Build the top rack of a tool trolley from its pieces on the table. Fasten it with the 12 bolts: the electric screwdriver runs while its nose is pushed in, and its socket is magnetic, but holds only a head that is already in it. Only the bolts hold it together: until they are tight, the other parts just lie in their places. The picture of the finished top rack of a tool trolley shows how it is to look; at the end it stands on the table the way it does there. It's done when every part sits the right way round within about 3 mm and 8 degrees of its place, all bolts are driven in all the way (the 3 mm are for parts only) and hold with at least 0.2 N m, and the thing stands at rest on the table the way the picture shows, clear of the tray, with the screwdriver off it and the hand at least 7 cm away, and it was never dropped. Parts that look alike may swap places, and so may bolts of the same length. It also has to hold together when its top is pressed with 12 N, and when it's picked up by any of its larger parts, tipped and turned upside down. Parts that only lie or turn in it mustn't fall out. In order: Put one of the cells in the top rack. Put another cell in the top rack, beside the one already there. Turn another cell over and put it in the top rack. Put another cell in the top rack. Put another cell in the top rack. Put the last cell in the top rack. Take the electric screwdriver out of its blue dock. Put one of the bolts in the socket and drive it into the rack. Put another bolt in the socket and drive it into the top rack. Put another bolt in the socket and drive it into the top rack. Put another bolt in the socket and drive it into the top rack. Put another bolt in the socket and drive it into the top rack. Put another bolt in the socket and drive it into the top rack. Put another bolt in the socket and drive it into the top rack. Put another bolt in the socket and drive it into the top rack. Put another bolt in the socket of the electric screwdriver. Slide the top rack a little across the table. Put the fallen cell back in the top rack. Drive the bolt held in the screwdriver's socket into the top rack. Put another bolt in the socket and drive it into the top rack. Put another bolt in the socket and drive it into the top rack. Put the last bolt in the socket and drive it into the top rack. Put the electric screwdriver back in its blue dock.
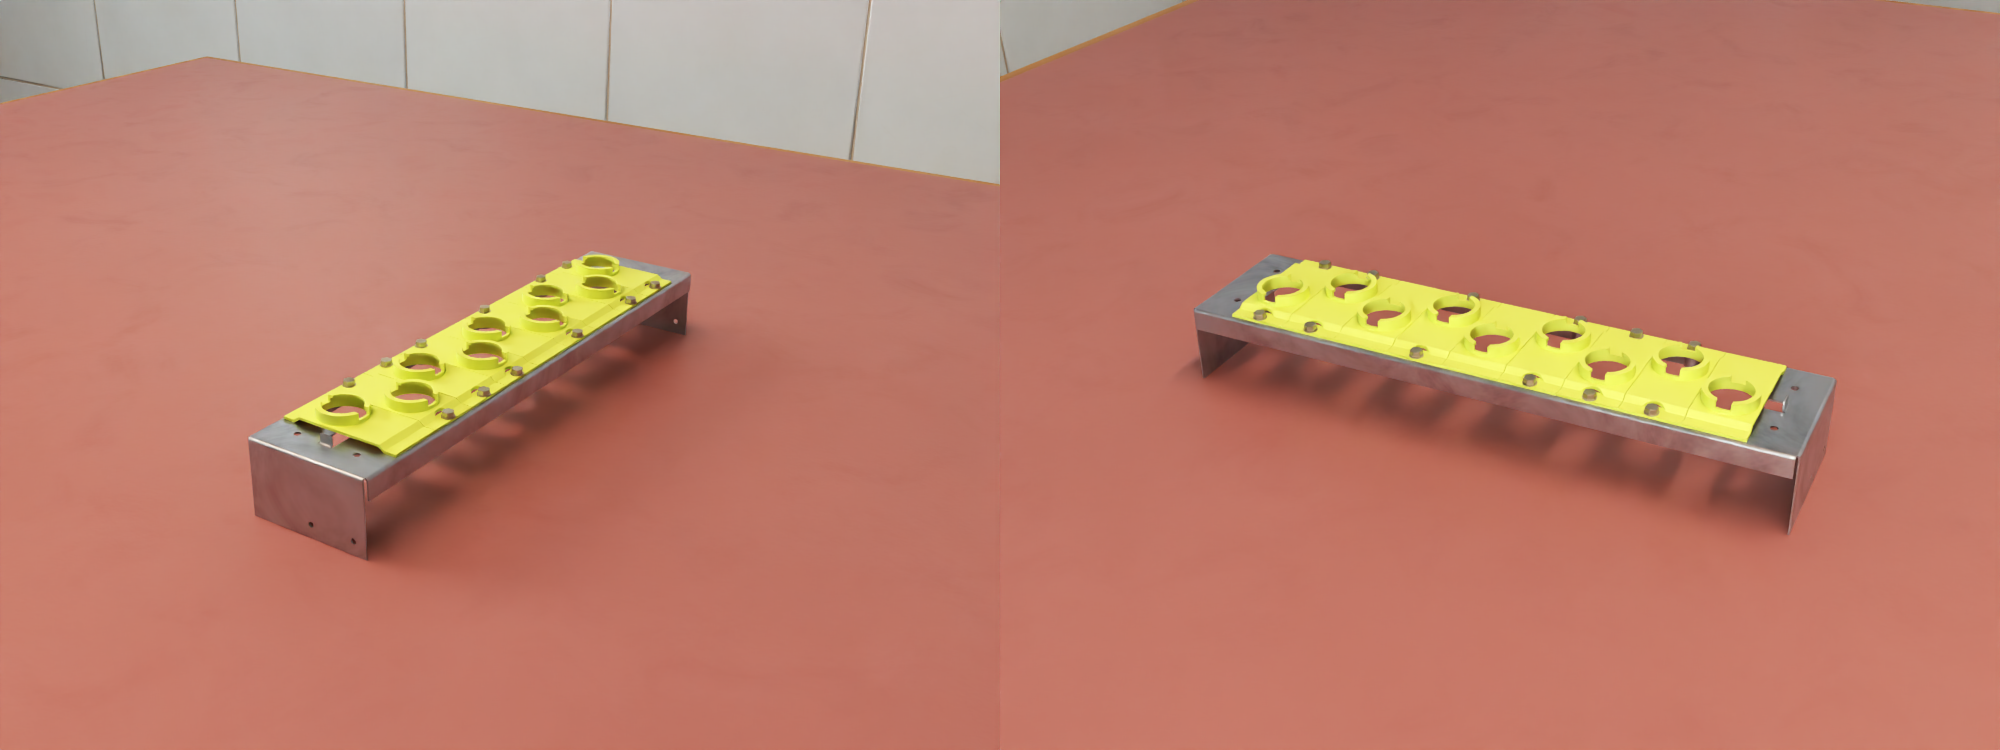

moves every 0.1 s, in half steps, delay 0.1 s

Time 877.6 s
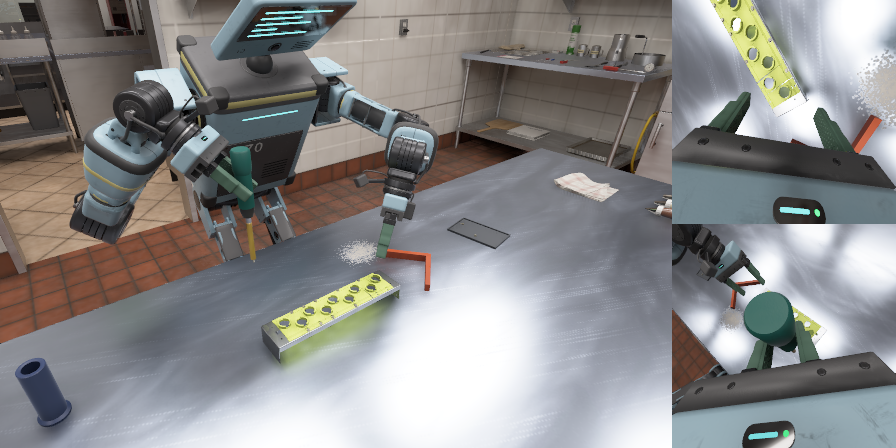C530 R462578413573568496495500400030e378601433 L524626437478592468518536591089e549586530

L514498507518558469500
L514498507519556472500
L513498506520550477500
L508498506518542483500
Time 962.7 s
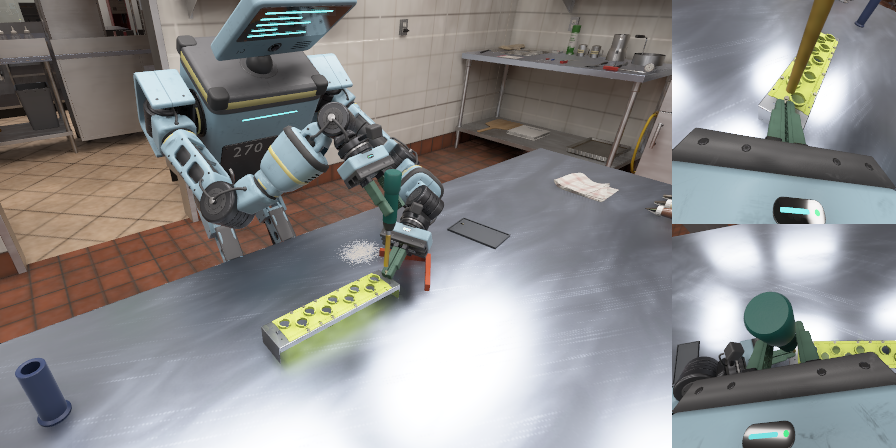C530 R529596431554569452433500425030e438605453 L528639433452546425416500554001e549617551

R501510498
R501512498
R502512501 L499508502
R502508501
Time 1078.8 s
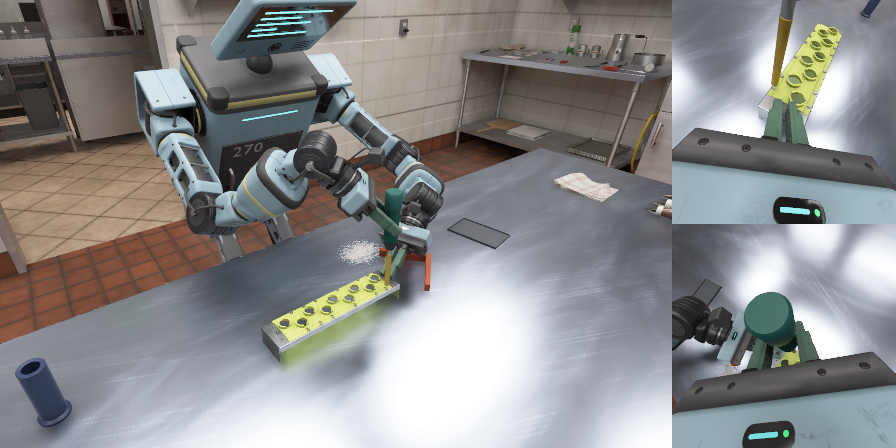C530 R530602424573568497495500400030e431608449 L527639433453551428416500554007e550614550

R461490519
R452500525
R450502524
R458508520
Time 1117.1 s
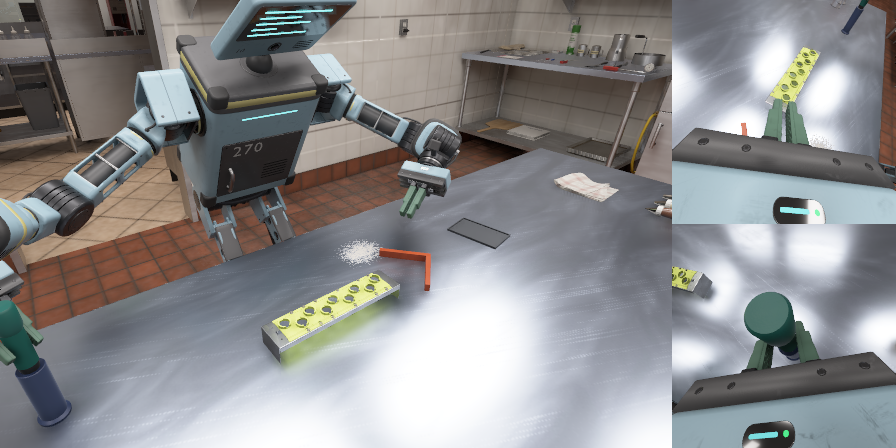C530 R387615354567568471461500408030e350602443 L538609450454552428416500554007e562602563

hold
hold
hold
R499498502
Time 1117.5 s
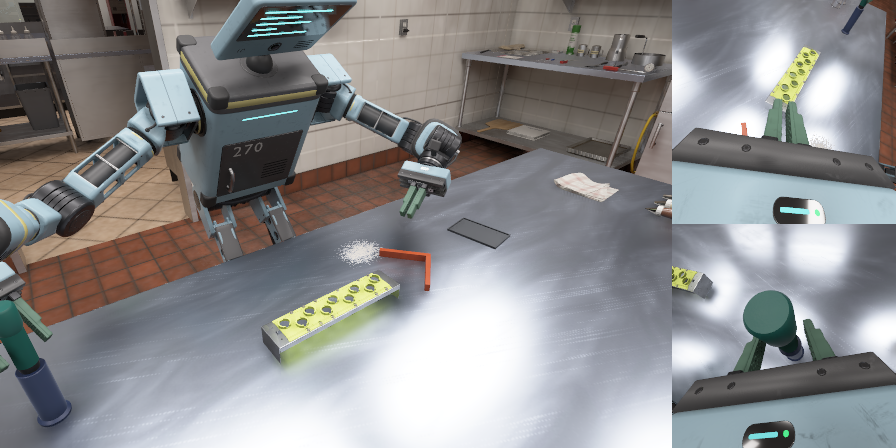C530 R387615354568568472461500408053e350602443 L538609450454552428416500554007e562602563

R493496503
R484492506
R473488511
R463480516
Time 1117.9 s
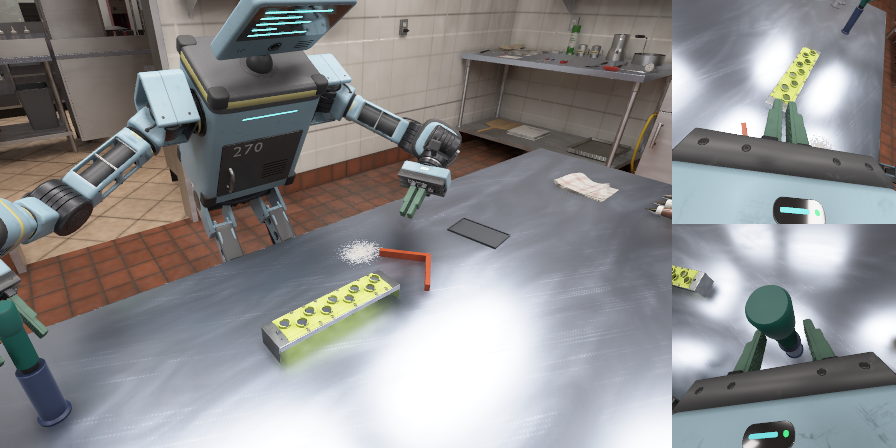C530 R385614355568568472461500408053e349602443 L538609450454552428416500554007e562602563

R448466521
R441456523
R441452523
R450456522
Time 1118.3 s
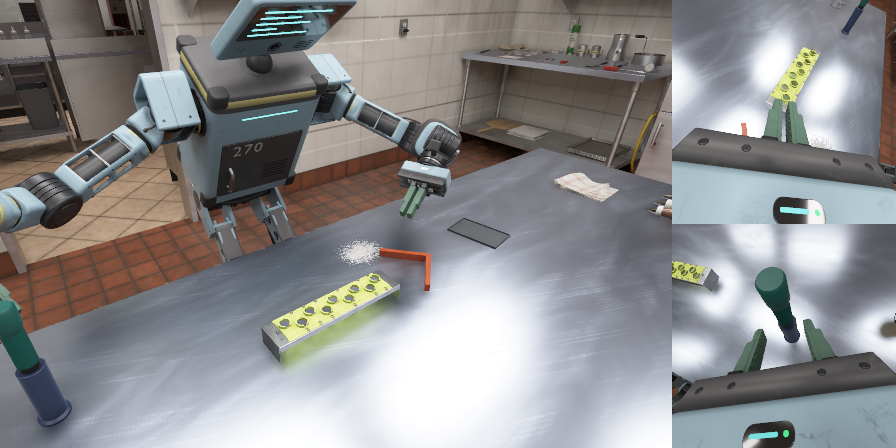C530 R373606360568568471461500408053e343599446 L538609450453552428416500555007e562602563

R466468516
R480480508
hold
hold
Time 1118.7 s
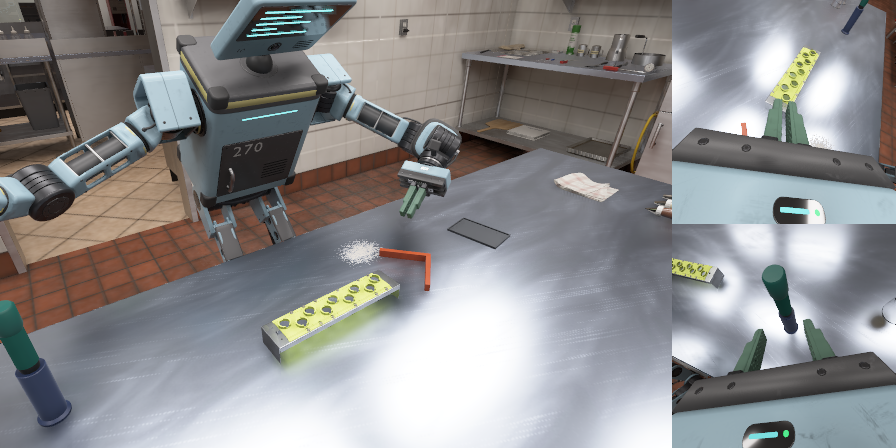C530 R367600363568568471461500408053e339595448 L538609450454552428416500554007e562602563

R500500500
hold
hold
hold
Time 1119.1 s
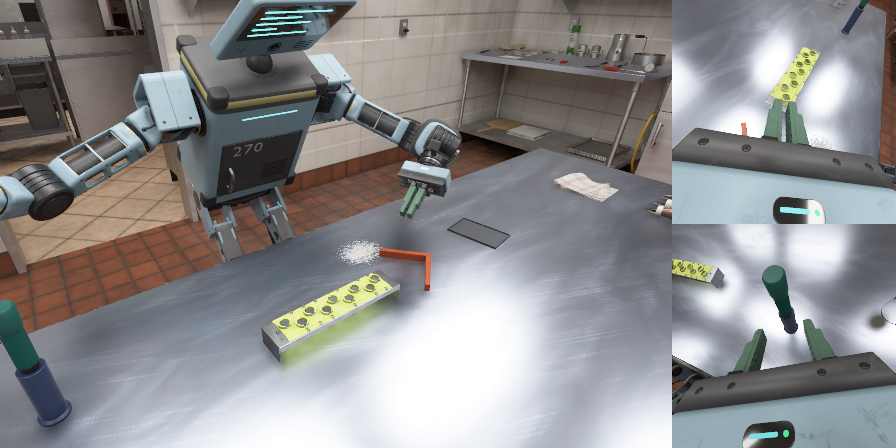C530 R367600363568568472461500408053e338595448 L538609450454552428416500554007e562602563

hold
hold
hold
hold
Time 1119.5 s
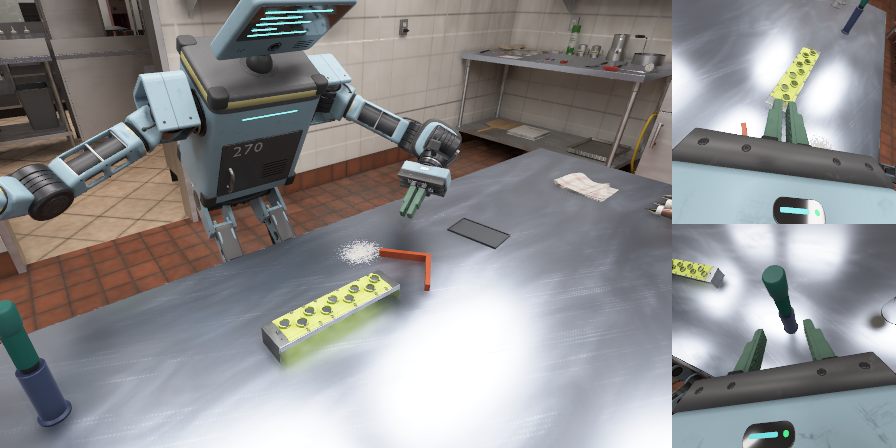C530 R367600363568568472461500408053e338595448 L538609450454552428416500554007e562602563

done
